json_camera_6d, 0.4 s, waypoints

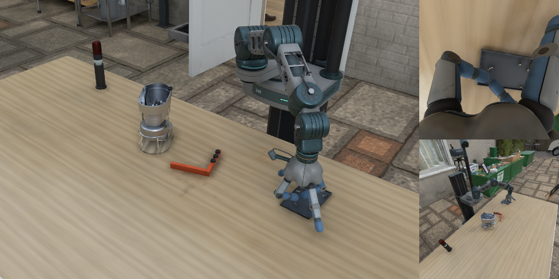R 257 183 1328, -3 84 55, 96 -13 25, 6, tips 0 -13 127, 124 0 138, 0 13 127, -124 0 138. Base. Camera 888, 3 -84 -54
{"arm": {"position": [0.257, 0.183, 1.328], "rotation": [-0.284, -0.531, 0.799, 0.958, -0.130, 0.254], "gripper": 0.006, "thumb": [0.000, -0.013, 0.127], "index": [0.124, 0.000, 0.138], "middle": [0.000, 0.013, 0.127], "ring": [-0.124, 0.000, 0.138]}, "base": [0.000, 0.000, 0.000]}

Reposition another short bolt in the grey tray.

{"arm": {"position": [0.250, 0.197, 1.348], "rotation": [-0.280, -0.529, 0.801, 0.959, -0.127, 0.252], "gripper": 0.007, "thumb": [0.000, -0.013, 0.127], "index": [0.125, 0.000, 0.138], "middle": [0.000, 0.013, 0.127], "ring": [-0.124, 0.000, 0.138]}, "base": [0.000, 0.000, 0.000]}
